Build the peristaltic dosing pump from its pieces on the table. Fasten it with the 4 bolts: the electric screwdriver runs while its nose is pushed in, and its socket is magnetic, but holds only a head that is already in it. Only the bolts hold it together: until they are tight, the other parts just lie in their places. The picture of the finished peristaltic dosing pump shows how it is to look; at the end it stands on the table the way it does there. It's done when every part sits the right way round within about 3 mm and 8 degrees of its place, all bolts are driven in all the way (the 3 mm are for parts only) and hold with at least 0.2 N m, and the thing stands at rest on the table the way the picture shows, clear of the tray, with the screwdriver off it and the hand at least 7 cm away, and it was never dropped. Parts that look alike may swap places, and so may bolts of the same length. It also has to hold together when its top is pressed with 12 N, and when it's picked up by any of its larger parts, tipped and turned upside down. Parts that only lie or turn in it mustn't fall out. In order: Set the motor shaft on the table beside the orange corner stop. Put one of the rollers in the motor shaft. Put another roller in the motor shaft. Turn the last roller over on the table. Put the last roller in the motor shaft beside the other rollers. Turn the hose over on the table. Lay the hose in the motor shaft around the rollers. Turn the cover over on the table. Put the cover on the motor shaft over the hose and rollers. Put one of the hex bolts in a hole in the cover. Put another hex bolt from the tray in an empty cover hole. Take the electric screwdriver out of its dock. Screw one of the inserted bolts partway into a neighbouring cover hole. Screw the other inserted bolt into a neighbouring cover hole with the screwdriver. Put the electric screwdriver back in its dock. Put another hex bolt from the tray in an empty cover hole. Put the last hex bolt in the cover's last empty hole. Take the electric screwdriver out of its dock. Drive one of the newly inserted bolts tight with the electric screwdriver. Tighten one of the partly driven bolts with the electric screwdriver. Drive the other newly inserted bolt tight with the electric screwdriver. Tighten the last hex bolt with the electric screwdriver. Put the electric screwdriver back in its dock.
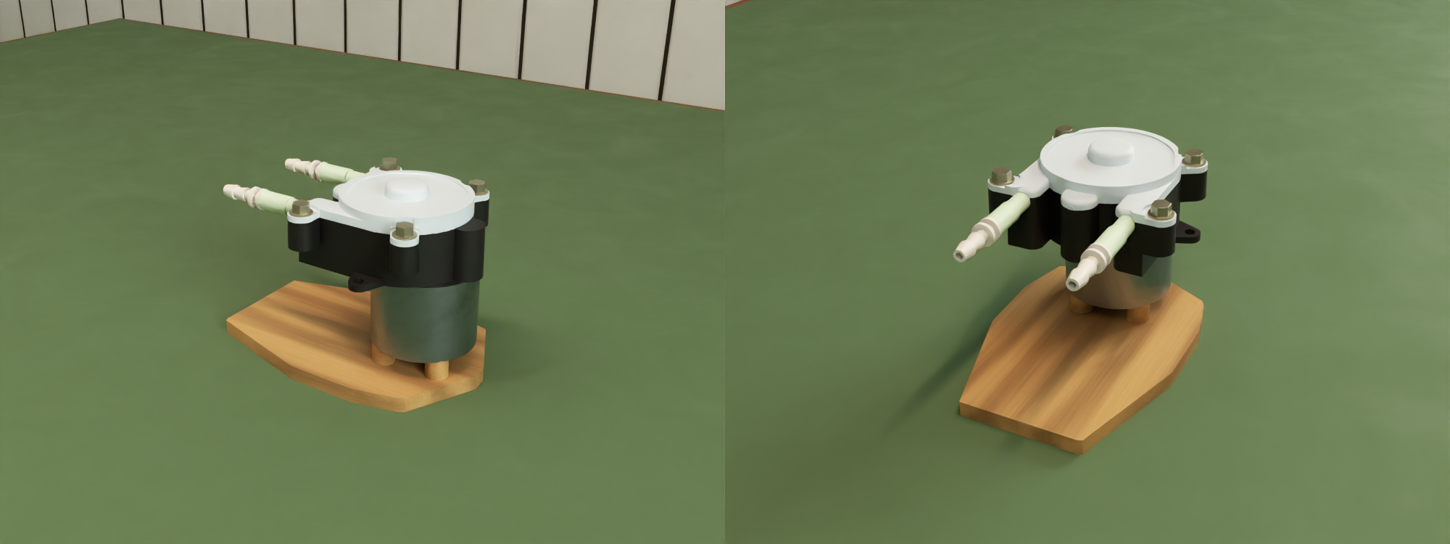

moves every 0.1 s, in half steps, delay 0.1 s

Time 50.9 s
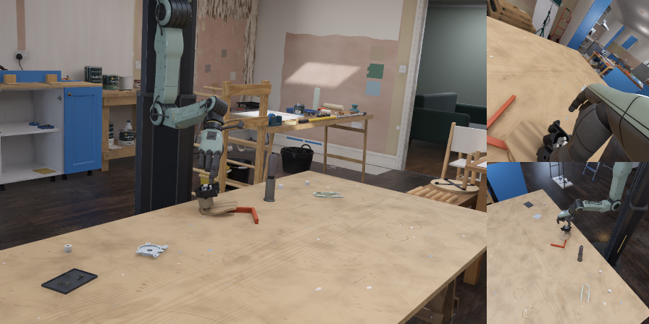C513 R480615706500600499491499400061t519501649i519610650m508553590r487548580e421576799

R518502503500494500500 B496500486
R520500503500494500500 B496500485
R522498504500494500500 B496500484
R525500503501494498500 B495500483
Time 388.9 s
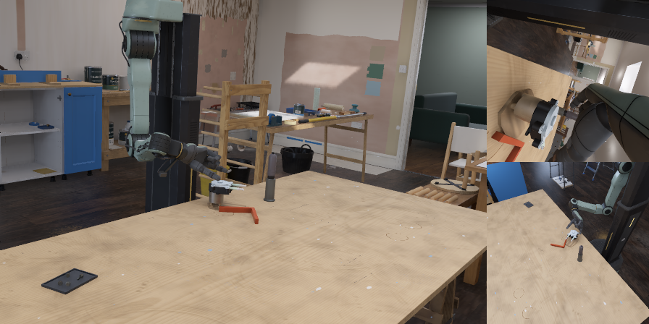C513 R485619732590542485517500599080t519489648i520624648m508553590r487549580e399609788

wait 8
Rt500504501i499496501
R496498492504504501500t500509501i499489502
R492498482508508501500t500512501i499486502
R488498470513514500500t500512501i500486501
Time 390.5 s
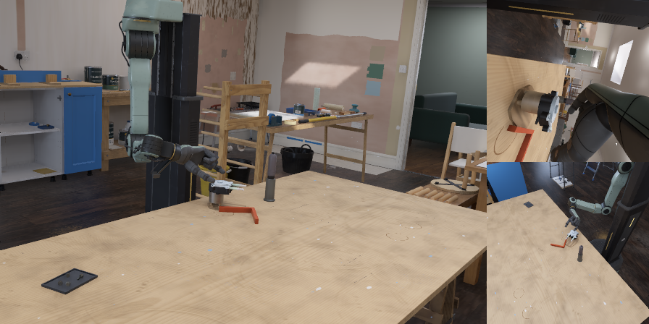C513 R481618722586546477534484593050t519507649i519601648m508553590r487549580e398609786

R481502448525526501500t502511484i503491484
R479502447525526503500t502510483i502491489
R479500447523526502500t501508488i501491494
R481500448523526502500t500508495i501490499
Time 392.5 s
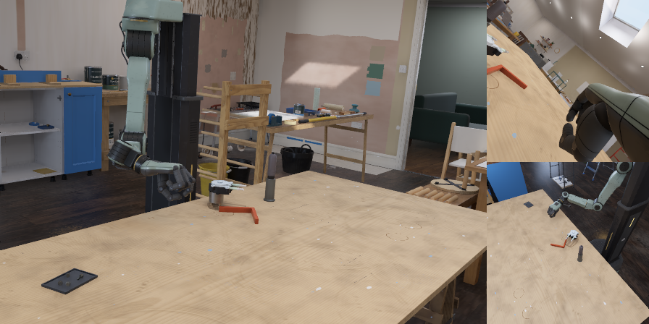C513 R457626662549582470582445483000t522543628i524570630m508553589r487549579e397604765

R481510448523526502500
R481512448523528502500
R481512448524528505500
R483510449524526505500
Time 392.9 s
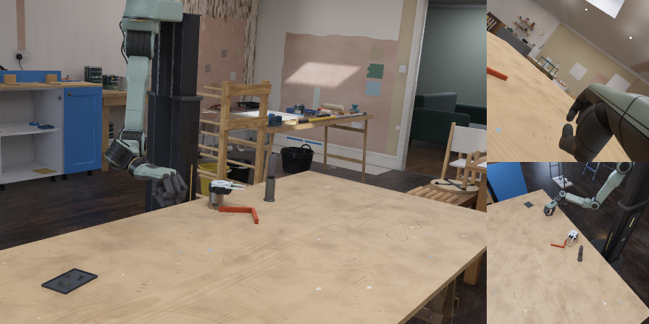C513 R453628651543588477576452457000t522543629i524570630m508553590r487549579e397602758

R482510451523526502500
R478514449523526502500
R476516449523526502500
R476516449524526505500
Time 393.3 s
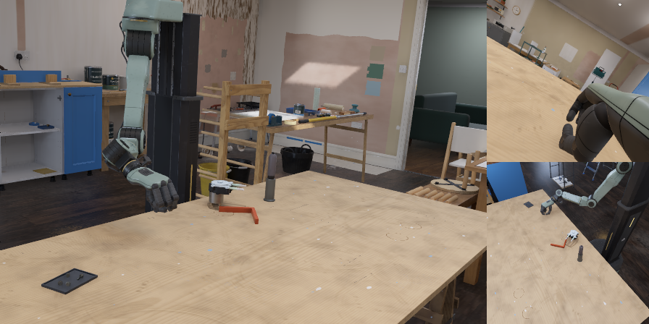C513 R448631639538592486567463435000t522543629i524570630m508553590r487549579e398598750

R478516449524526505500
R481514448523526502500
R481514448523526502500
R482514451522526504500
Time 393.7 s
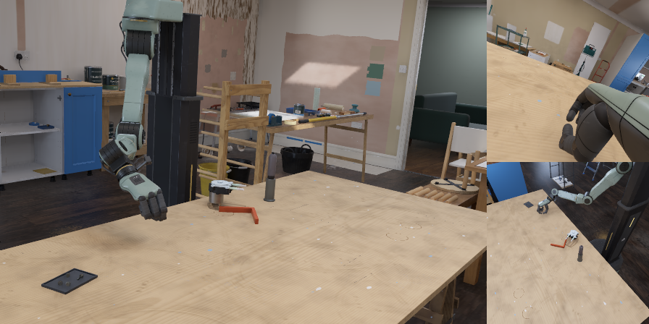C513 R443635628535594497552478418000t522543629i524570630m508553590r487549579e398591739

R483516453522526504500
R485514460520522503500
R488512468516518504500
R492506480508510503500
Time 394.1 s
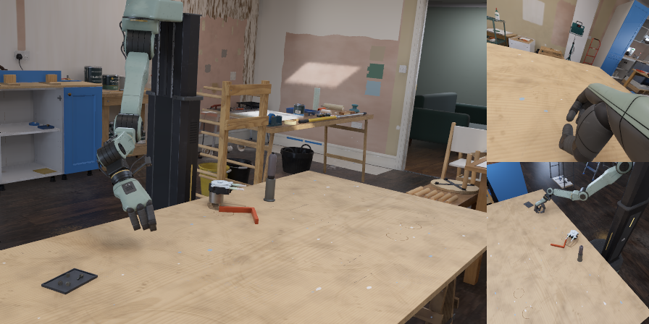C513 R439638619534594507537493407000t522543629i524570630m508553590r487549579e399582727

R498502495502504501500
hold
hold
hold
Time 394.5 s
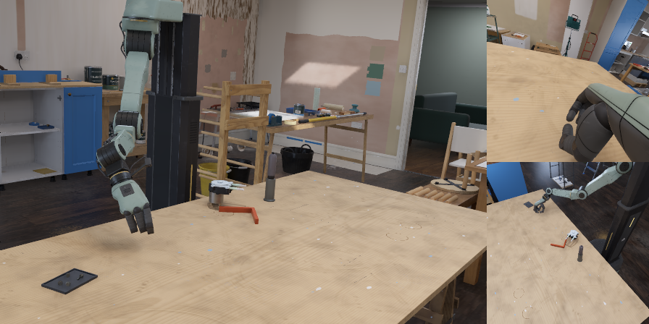C513 R439639618533594508534496406000t522543629i524570630m508553590r487549579e400579724

B503500500
B509500500
B518500500
B527500500
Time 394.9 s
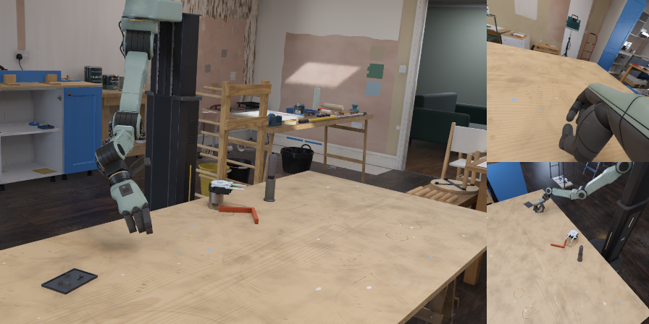C513 R438638616533594507534496406000t522543629i524570630m508553590r487549579e399579723

B536500500
B543500500
R499500497 B549500501
R501500498 B554500501
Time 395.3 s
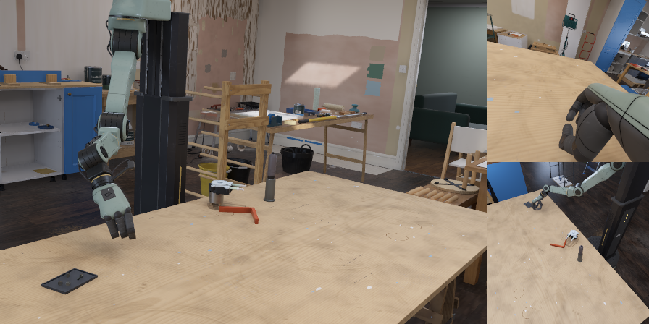C513 R427639603533594508534496406000t522543629i524570630m508553590r487549579e389579712

B558500500
R498500499 B559500500
B560500501
B559500501
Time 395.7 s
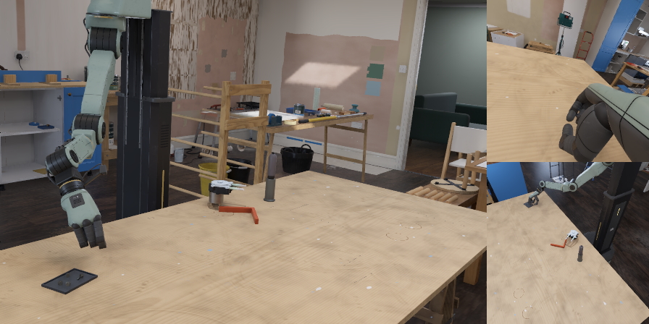C513 R411639583533594508534496406000t522543629i524570630m508553590r487549579e373579692

B557500500
B553500500
B548500500
B541500500
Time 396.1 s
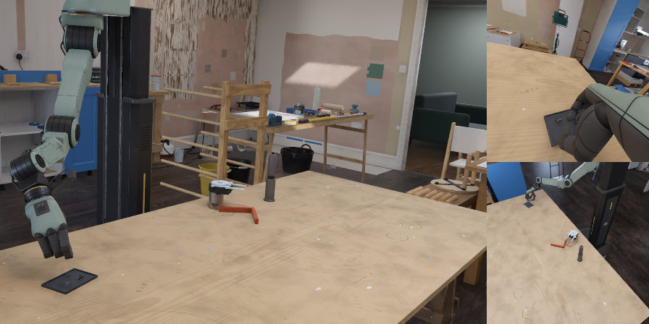C513 R395639564533594508534496406000t522543629i524570630m508553590r487549579e358579673

B534500500
B525500500
B516500500
B508500500
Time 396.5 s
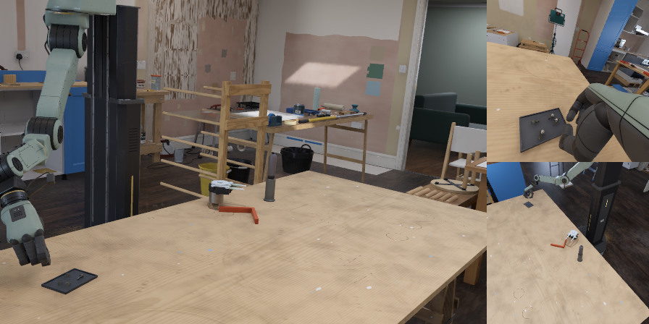C513 R387639553533594508534496406000t522543629i524570630m508553590r487549579e348579661

hold
hold
hold
hold
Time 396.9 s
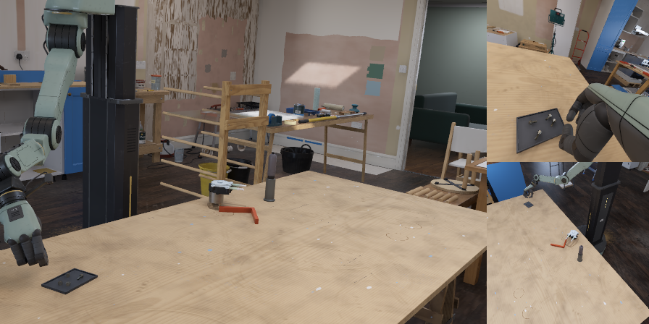C513 R386639552533594508534496406000t522543629i524570630m508553590r487549579e347579659

hold
hold
hold
hold
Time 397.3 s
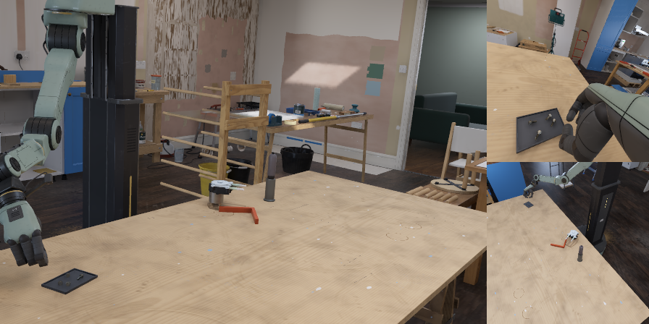C513 R386639552533594508534496406000t522543629i524570630m508553590r487549579e347579659

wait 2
R504500501
R514500503500498500500
R518498504
hold
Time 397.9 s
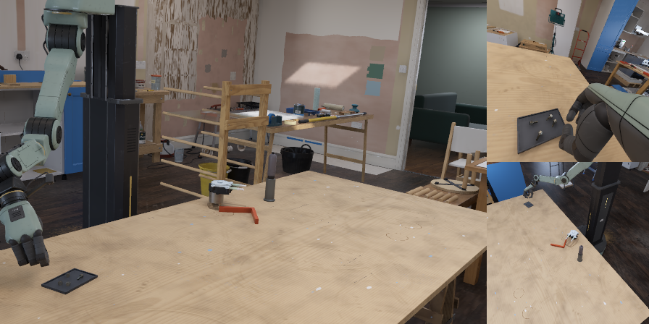C513 R388639553533594508535496406000t522543629i524570630m508553590r487549579e347579659

hold
hold
R500500500
hold
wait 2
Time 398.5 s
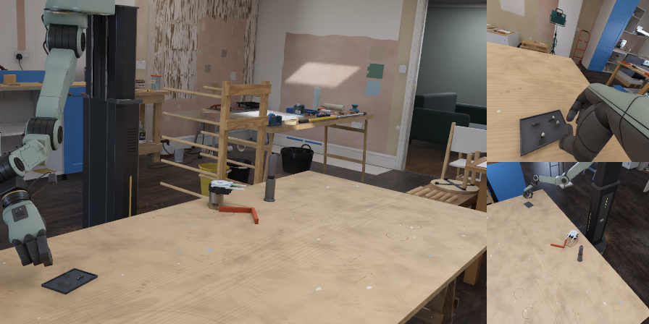C513 R389639553533594508535496406000t522543629i524570630m508553590r487549579e348579660

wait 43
R497496501500504500500
R493492502500510500500
R486486503500518500500
R482482504500526500500
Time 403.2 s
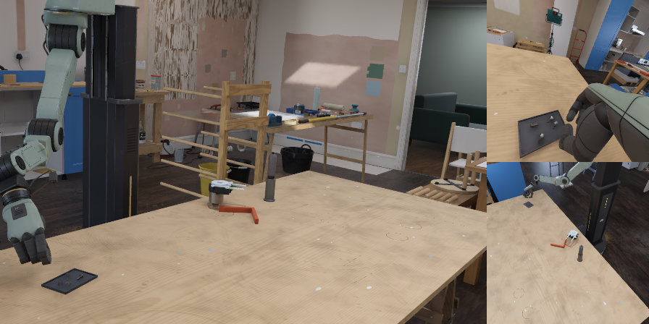C513 R388637553534594506530496405000t522543629i524570630m508553590r487549579e348580661

R482480504500530500500
R482482504502532501500
R480482501500534500500
R478480501500534500500
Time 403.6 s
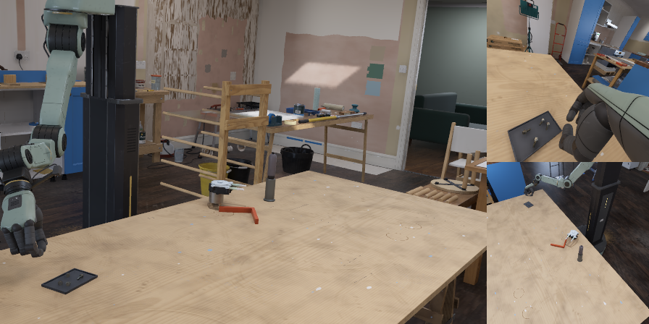C513 R383633554534594499507496400000t522543629i524570630m508553590r487549579e348587668

R478478502500534500500
R480480503500534500500
R482480504499534502500
R480480503501534503500
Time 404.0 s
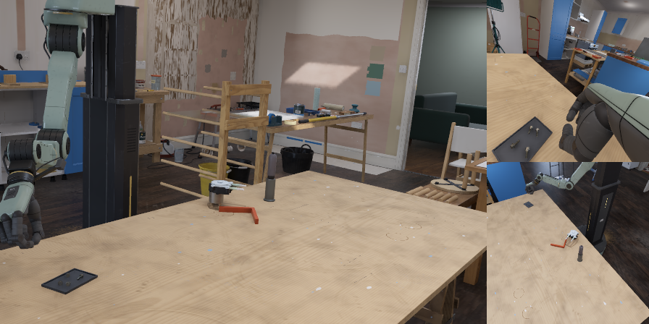C513 R379628554534594489480496402000t522543629i524570630m508553590r487549579e349591673

R477478504502534501500
R480478503500534500500
R480480503500534500500
R477482504502534501500
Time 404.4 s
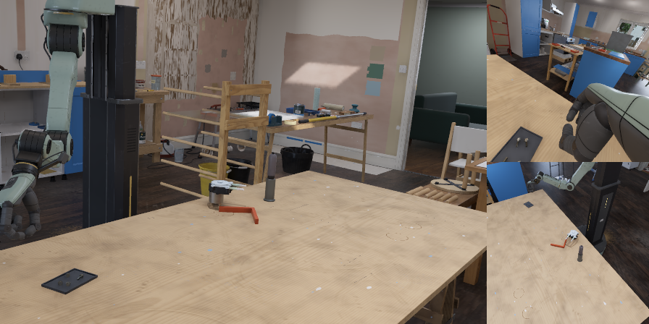C513 R374623554530593480455496411000t522543629i524570630m508553590r487549579e351592676

R480482503501534503500
R482480502501534503500
R482480504502534501500
R482480504502534501500
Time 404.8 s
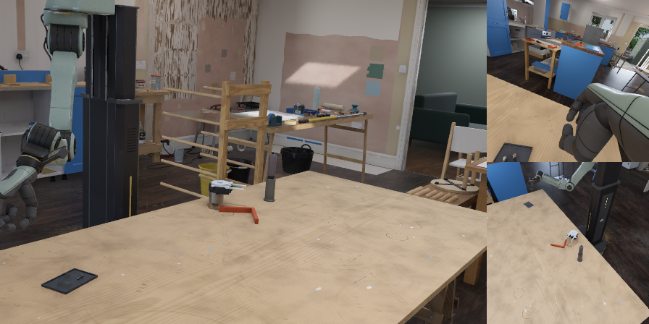C513 R369619555524594474433496426000t522543629i524570630m508553590r487549579e354592676

R482480502502534501500
R480480501501534503500
R483484500501528503500
R487486500502522501500
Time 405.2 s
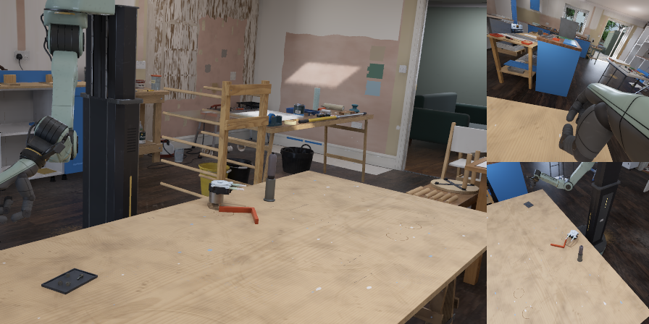C513 R365615556516594469416496445000t522543629i524570630m508553590r487549579e357589673

R493492502502514501500
R497496501500506500500
hold
hold
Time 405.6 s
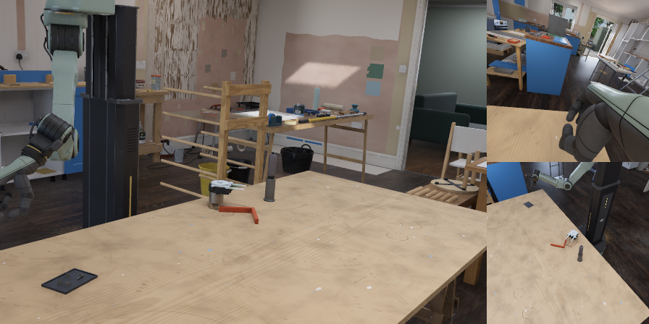C513 R363613556514594467412496453000t522543629i524570630m508553590r487549579e358587671

hold
B495500500
B483500500
B470500500
B461500500
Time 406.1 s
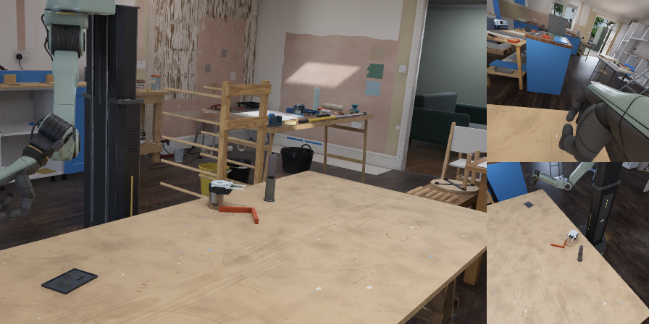C513 R365614557514594468412497453000t522543629i524570630m508553590r487549579e360587673

B460500500
B467500500
B481500500
hold
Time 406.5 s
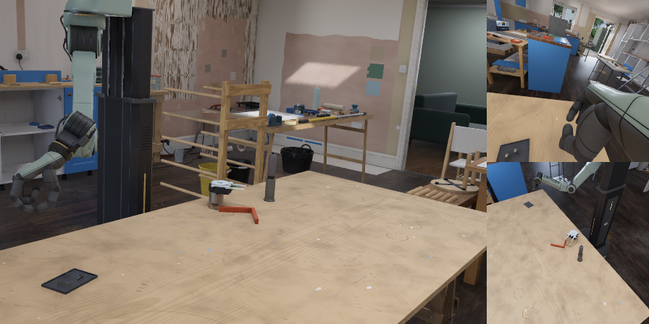C513 R376612571513594467412496453000t522543629i524570630m508553590r487549579e370587686

hold
hold
hold
hold
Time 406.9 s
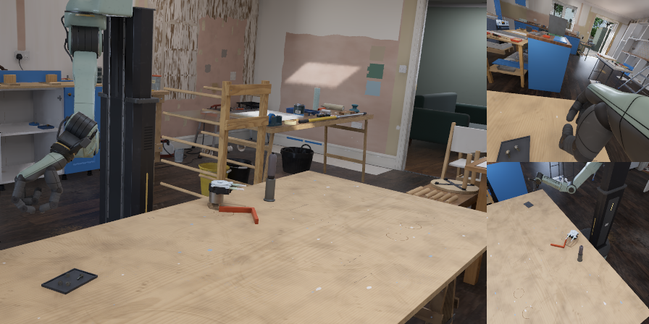C513 R376613571514594468412497453000t522543629i524570630m508553590r487549579e371587687

hold
hold
hold
hold
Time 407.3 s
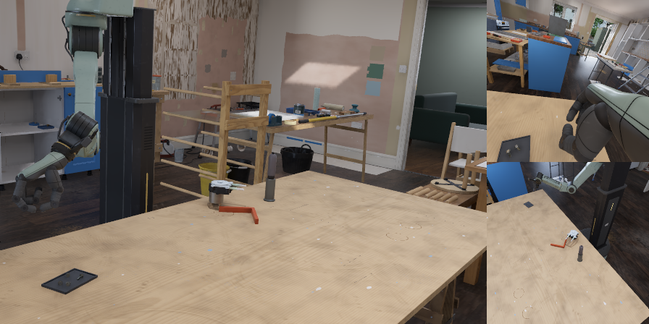C513 R377613572514594468412496453000t522543629i524570630m508553590r487549579e371587687

hold
R500502500
R500512500e500512500
R500526500e500528500
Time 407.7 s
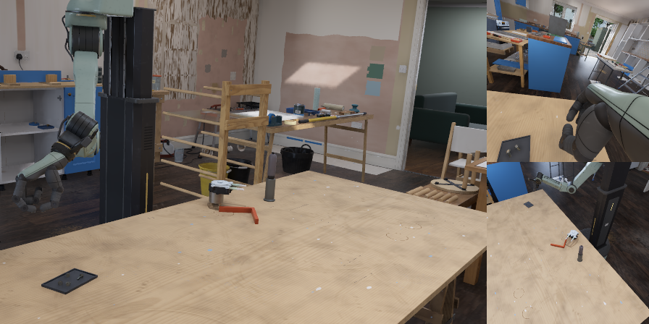C513 R377613572514594468412496453000t522543629i524570630m508553590r487549579e371587687

R500540500e500542500
R500548500e500552500
R500556500e500560500
R500562500e501568498
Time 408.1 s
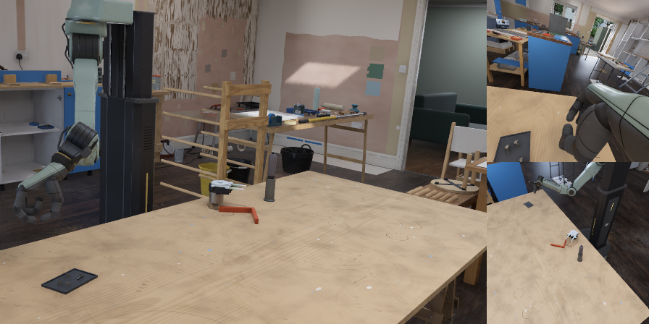C513 R377622572514594468412496453000t522543629i524570630m508553590r487549579e371595687

R500564500e501574496
R500560500e502578494
R498554499e501578492
R498544499e502574490
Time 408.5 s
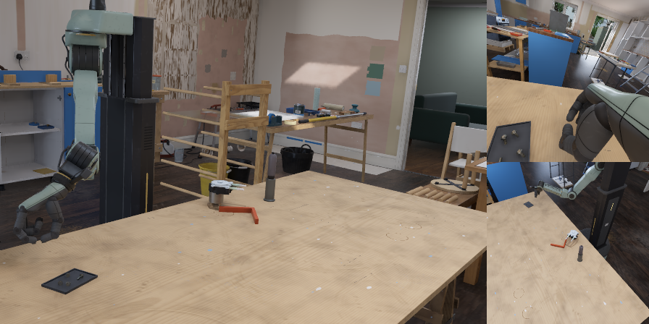C513 R377635572514594467412496453000t522543629i524570630m508553590r487549579e371606688

R500532500e503564491
R500516500e503548491
Re503528492
hold
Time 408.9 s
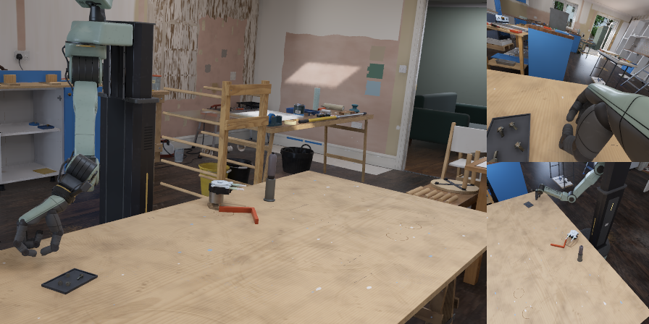C513 R376643572514594467412496453000t522543629i524570630m508553590r487549579e371616687

hold
hold
hold
R502502501
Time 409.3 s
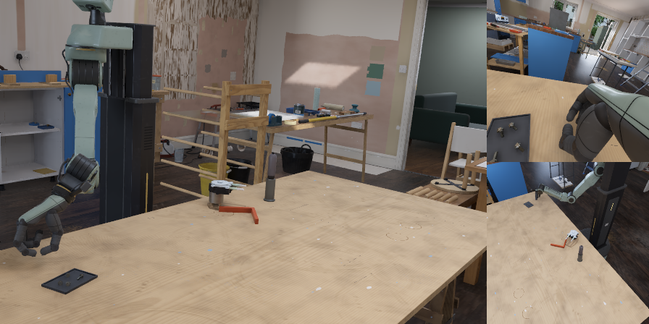C513 R376643572514594468412496453000t522543629i524570630m508553590r487549579e371617687

R512500492
R526500482
R543500471
R554502463
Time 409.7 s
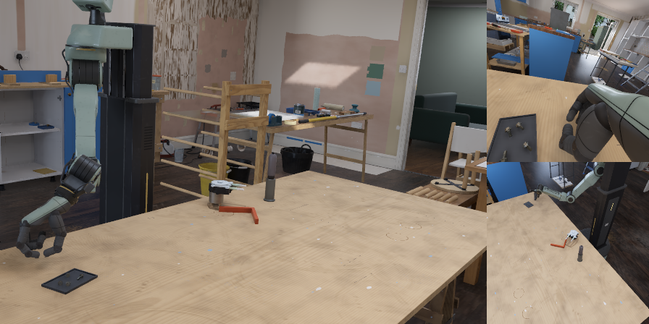C513 R380643569513594468412496453000t522543629i524570630m508553590r487549579e373615685

R556500459
R553500460
R544498467
R532498478
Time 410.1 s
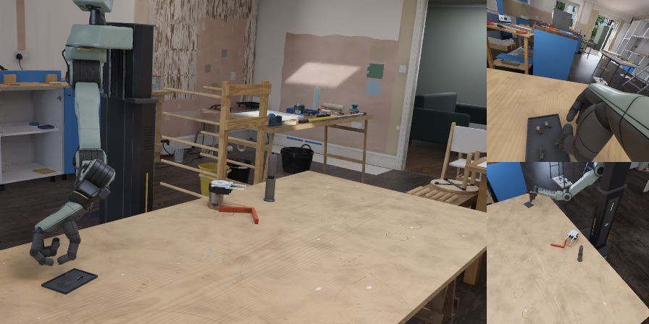C513 R393643560513594468412496453000t522543629i524570630m508553590r487549579e380605677

R519500488500500500500
hold
hold
R497500501
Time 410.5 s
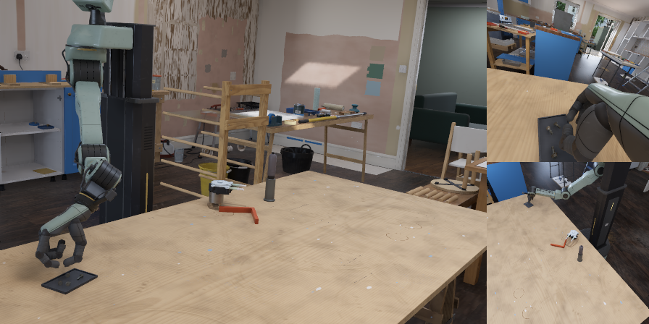C513 R396643558513594468412496453000t522543629i524570630m508553590r487549579e383600673

hold
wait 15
R500500500
R502510490
R504524478
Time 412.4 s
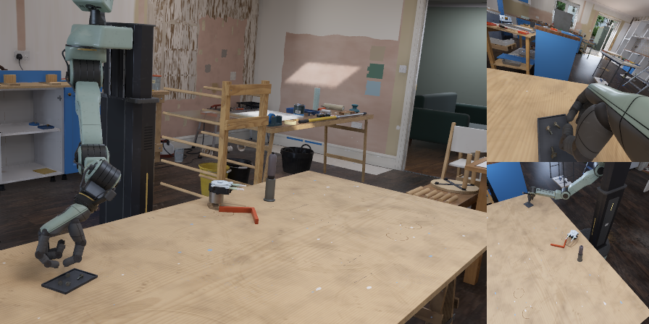C513 R396643558513594468412496453000t522543629i524570630m508553590r487549579e383601673

R502532477
R501532485
R502522494
hold
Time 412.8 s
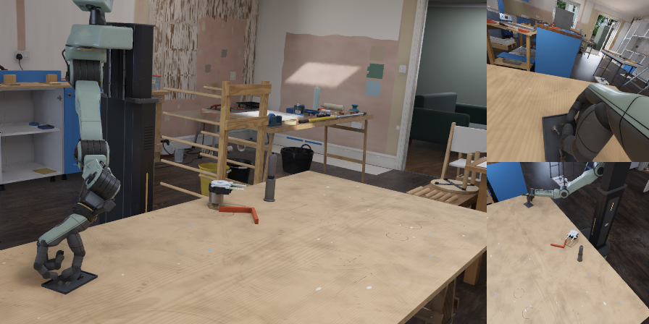C513 R396650553513594468412496453000t522543629i524570630m508553590r487549579e383595670

hold
hold
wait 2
R499502502
hold
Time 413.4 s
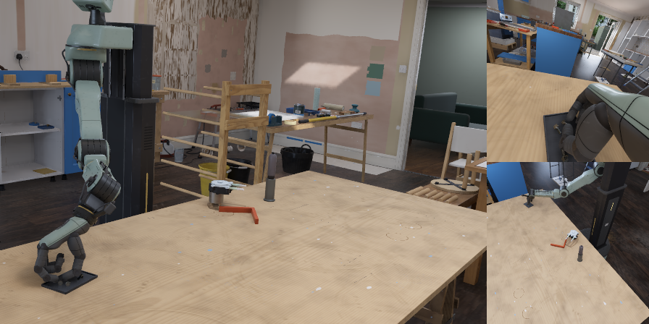C513 R397650553513594468412496453000t522543629i524570630m508553590r487549579e384595669

R500502500
R501502498
R500502500
R499502502
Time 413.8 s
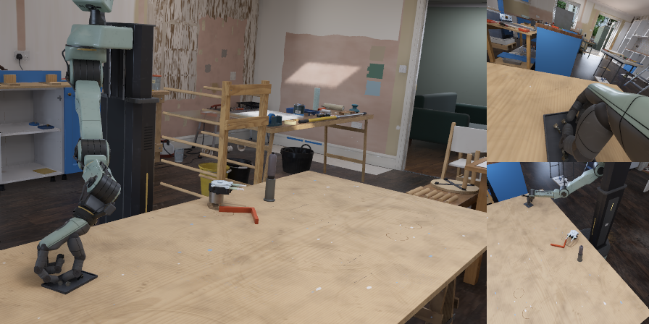C513 R397651553513594468412496453000t522543629i524570630m508553590r487549579e384595669

R499504502
hold
R500502500
hold
R500500500
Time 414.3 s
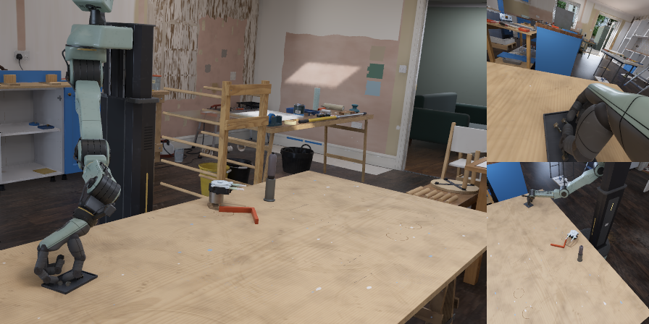C513 R397652553513594468412496453000t522543628i524570630m508553590r487549579e384595670

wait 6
Rt500504500i500497500
Rt500505500i500495500
hold
Rt500504500i501495500
Rt500500501i500499500
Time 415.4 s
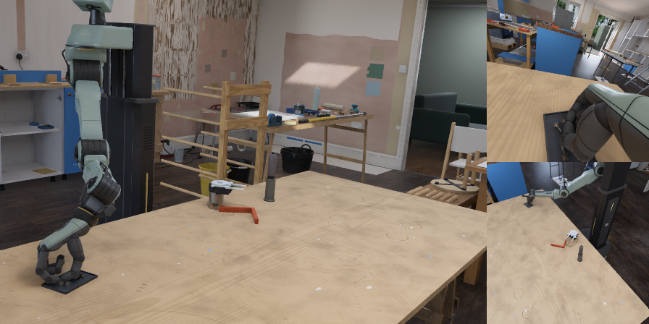C513 R397652553513594468412496453000t522547628i525566631m508553590r487549579e384595670

Rt500501499i500498499m500500499
Rt501503497i501496497m500500496r500500497
Rt501504497i501495497
Ri501495497m500500496r500500496
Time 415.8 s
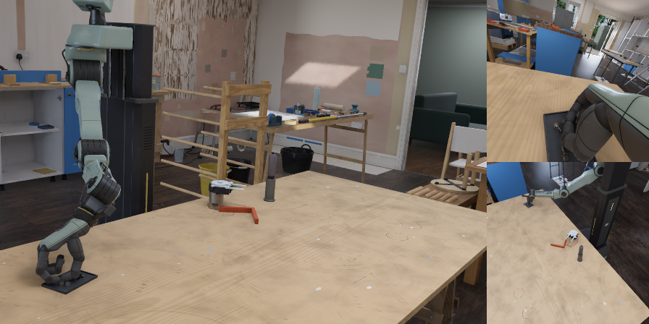C513 R397652553513594468412496453000t522547628i525565631m508553587r487549578e384595670

Rt501505497m500500496r500500497
Ri501495497m500500496r500500497
R500502500t500505498m500500496r500500497
Rm500500496r500501497
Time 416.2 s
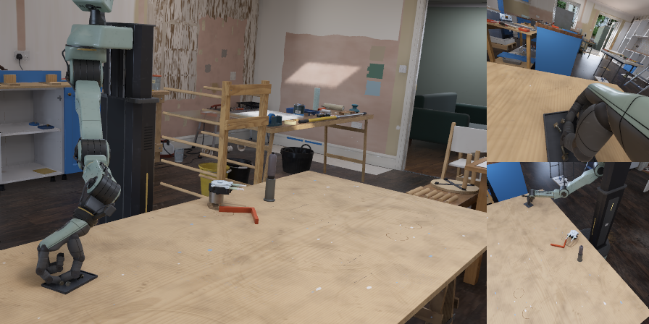C513 R397652553513594468412496453000t523547628i525565630m508553582r487549574e384595670

Rm500500496r500501497
Rm500500497r500501497
Rm500501497r500501497
Rr500501497
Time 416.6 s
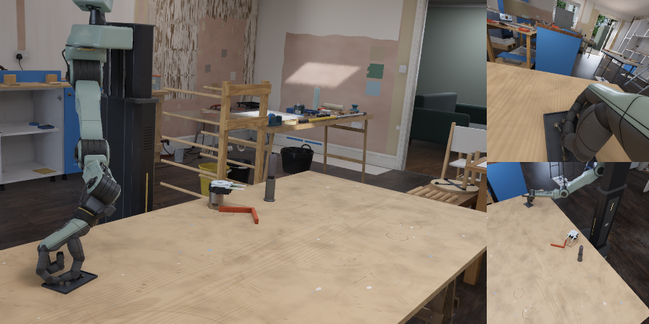C513 R397652553513594468412496453000t522548628i525565630m508553578r487550570e384595670

Rm500501498r500501498
R500498500r500501499
R500492500
R500486500
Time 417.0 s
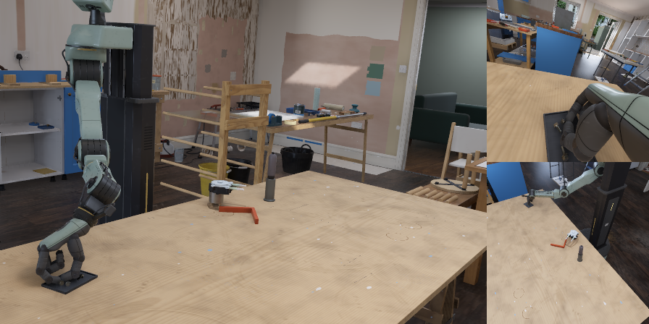C513 R397651553513594468412496453000t522548628i525565630m508554576r487551568e384595670

R500486500
R499488502
hold
hold
